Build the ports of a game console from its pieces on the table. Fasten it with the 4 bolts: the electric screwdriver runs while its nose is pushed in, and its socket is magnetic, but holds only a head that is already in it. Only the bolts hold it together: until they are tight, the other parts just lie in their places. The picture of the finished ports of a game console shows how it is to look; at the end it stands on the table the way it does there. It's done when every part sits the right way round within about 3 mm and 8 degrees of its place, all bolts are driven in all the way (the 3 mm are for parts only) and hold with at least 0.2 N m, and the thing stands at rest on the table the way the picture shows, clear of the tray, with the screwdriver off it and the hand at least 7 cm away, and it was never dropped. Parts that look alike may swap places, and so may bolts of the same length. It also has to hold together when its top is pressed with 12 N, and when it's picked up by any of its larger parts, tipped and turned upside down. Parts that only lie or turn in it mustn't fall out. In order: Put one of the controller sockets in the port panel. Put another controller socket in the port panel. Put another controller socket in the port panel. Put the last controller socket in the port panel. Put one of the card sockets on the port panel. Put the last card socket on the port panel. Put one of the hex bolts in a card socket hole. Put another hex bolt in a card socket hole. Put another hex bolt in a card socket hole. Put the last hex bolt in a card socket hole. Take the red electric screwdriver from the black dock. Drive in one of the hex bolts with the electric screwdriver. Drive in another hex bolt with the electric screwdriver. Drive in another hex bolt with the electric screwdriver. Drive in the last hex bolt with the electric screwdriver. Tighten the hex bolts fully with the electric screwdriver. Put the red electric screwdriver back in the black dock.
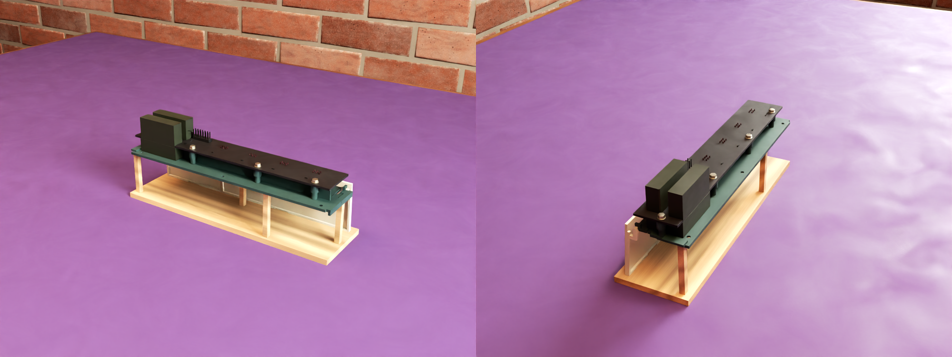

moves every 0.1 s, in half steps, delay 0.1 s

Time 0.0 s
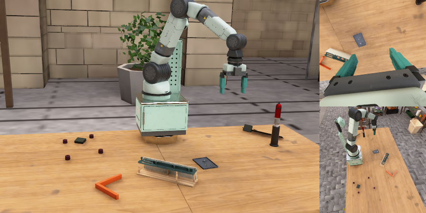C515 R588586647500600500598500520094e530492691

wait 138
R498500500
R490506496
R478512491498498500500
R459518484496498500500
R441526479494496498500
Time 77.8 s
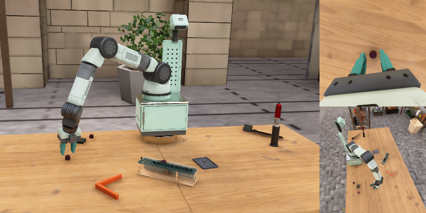C515 R397662637480594527580500560040e438539657

R498520502508494506500
R500522500504498504500
R500516500
R498512500
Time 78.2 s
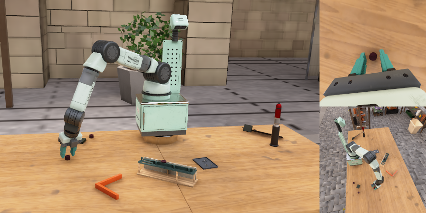C515 R396666638475592531578500562040e441543652

hold
R500502500
hold
R500500500500500500495
R500500500
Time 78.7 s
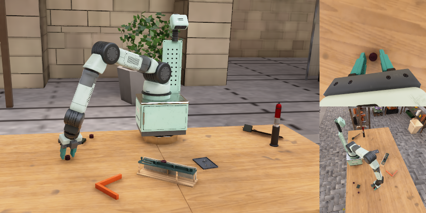C515 R396667638475592531578501562040e441544651

hold
R500500500500500500495
hold
R500500500500500500495
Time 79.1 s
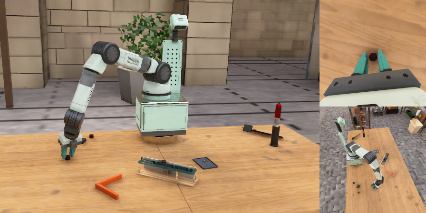C515 R396667638475592531578500562030e441545651

hold
R500500500500500500495
hold
R500500500500500500495
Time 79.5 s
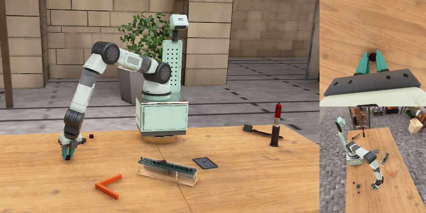C515 R396667638475592531578500562022e441545651

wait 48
R500496500
R500490500
R500480500
R502472498
R502456496500502504500
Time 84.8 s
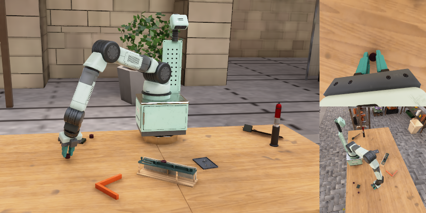C515 R396664638475592531578501562022e442543652

R502438492498504510500
R502424494495504518500
R504414496495506526500e560430499
R506410496495510530500
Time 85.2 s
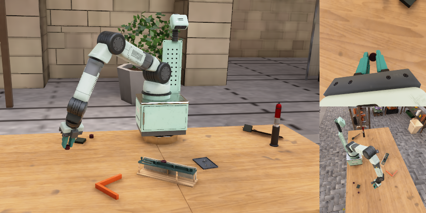C515 R397651637467590529579509560022e447533652

R506404492494510534500
R508406492494510536500
R508406490494510538500
R508402490494512538500
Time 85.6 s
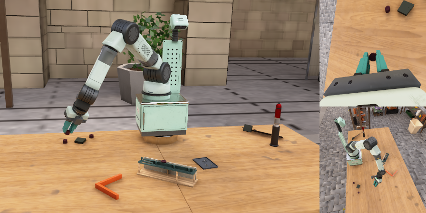C515 R398632635449581528578531554022e463520651

R510396492494512538500
R510396494496510538500
R510398494498510538500
R510396492498510538500
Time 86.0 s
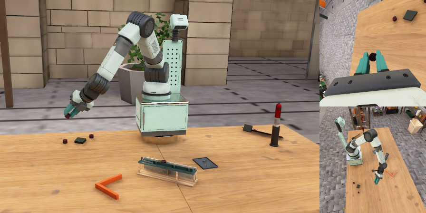C515 R400611634431566530571553546022e480512651

R508398494498512536500
R508396494500512538500
R510398498500510538500
R512398499500510538500
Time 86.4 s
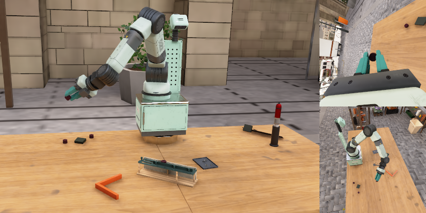C515 R402589633419546535558571541022e492507653

R514396497502510538500
R514394495502512538500
R512394495502512538500
R512392495504512538500e520498503
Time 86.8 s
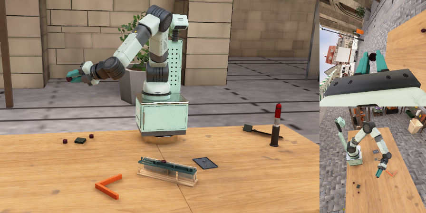C515 R405568632412524542540584537022e500505655

R512392495504510538500
R514392493506510538500
R516396493506512538500
R518398493506512538500
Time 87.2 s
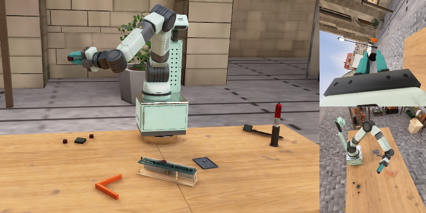C515 R408546631412499548520591538022e504505656

R518396493506510538500
R518396495508510536500
R518394497510512537500
R516396497510512537500
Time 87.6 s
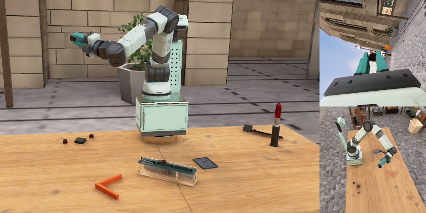C515 R412524630420475554499591541022e508506655

R516394495510512539500
R520396493510510537500
R522394491512510537500
R520400491512510535500
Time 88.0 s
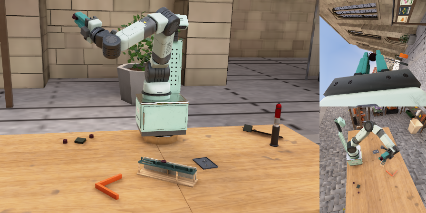C515 R417499629436449557476584548022e509509652

R516416493511510531500
R512436495509508522500
R508456496505506514500
R504474498504502508500
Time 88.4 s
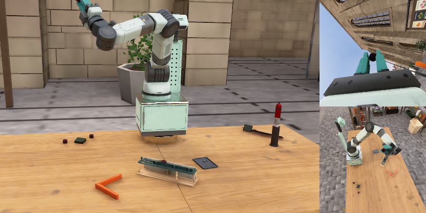C515 R419486628448437557466577554022e508510650

hold
R500500500502500502500
hold
hold
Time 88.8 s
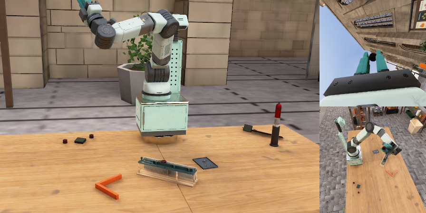C515 R420484628450434557464575555022e507511650

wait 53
R500502498500500498500
R500508494502498496500
R503518488506494492500
R507530478513488487500
